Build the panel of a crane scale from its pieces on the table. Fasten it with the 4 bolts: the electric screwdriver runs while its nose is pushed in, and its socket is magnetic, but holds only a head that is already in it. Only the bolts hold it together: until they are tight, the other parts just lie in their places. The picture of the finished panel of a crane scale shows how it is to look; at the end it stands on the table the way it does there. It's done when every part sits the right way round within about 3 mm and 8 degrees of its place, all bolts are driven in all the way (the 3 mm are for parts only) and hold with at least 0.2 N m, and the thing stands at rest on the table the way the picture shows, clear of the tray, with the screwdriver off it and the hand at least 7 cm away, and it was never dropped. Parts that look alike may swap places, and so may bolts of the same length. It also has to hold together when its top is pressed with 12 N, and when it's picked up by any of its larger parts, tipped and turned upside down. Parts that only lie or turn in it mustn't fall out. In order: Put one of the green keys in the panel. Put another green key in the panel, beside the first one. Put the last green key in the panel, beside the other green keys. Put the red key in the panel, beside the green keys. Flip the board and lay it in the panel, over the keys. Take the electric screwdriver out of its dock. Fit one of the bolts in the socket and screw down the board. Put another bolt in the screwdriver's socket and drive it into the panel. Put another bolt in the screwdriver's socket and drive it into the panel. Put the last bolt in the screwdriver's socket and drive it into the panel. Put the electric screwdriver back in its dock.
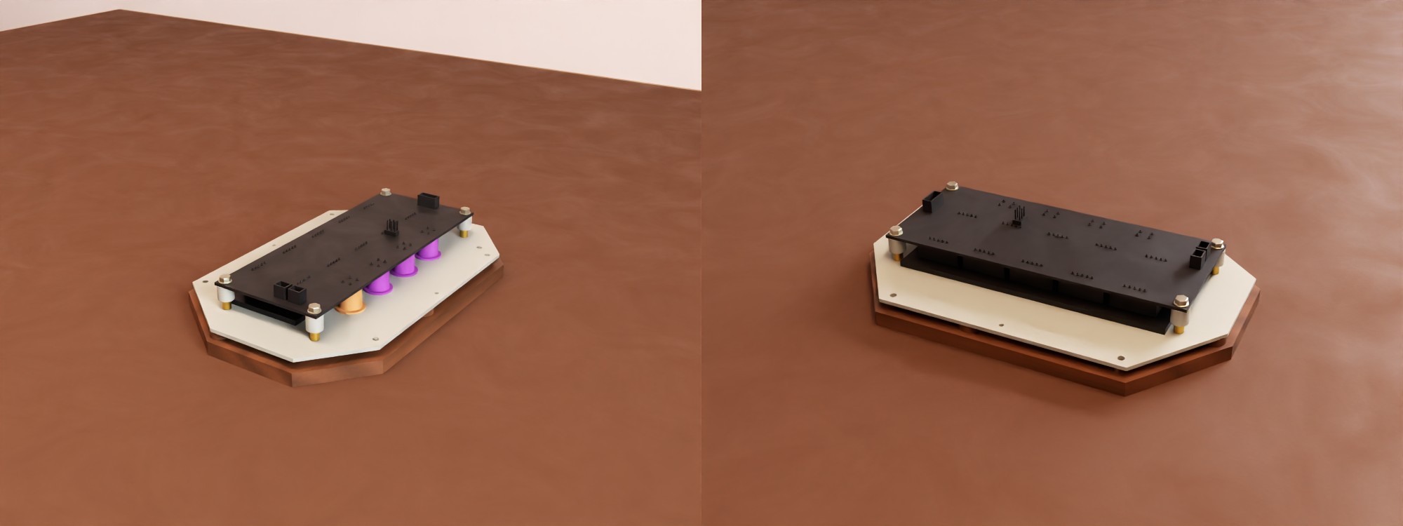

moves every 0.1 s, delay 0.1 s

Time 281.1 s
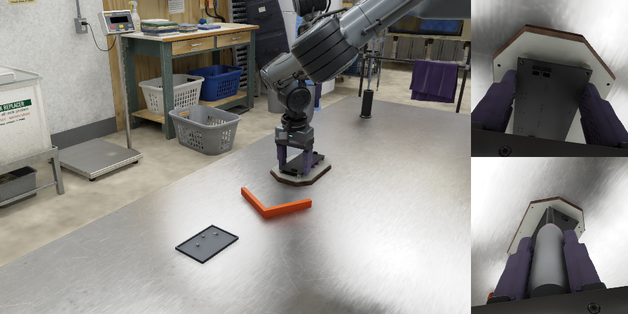C524 R553591547500600501600500505032e547488612 L541628516508599510418501558066e539534439

R501505500
hold
hold
R501505500
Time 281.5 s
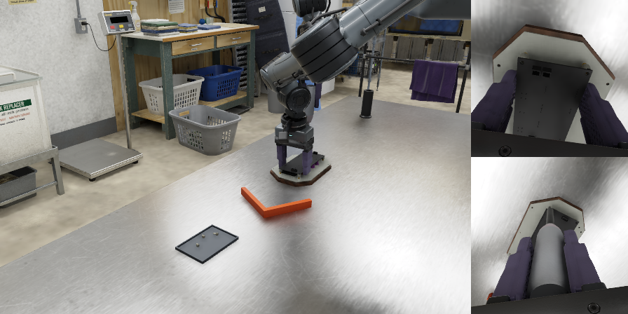C524 R553591547500600501600500505032e547488612 L541628516508599510419501558066e539534440

hold
R500505500
hold
hold
